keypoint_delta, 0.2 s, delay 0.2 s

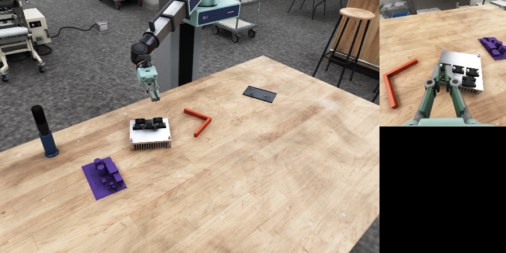R -110 594 957, 37 40 -84, -91 0 -41, 8. Base. Camera 723, 3 61 79, 100 -4 0

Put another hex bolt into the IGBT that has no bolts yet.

R443549469466461471479461483
